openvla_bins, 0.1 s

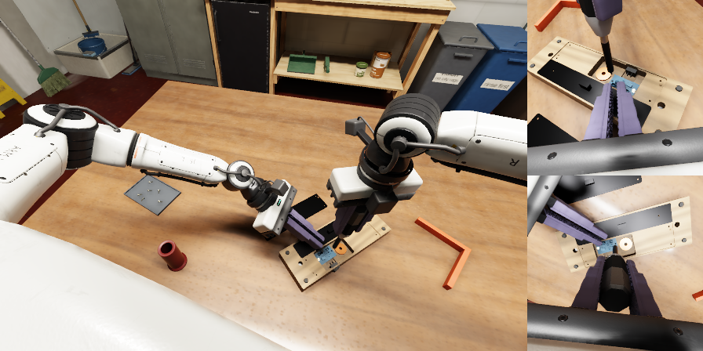R 174 105 483, 0 64 77, 99 -10 9, 30. L 132 163 578, 73 62 27, -38 71 -59, 7. Base. Head 23 50. Camera 592, 0 -64 -77

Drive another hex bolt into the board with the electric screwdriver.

128 128 128 128 128 128 40 128 128 128 128 128 128 17 128 128 128 128 128
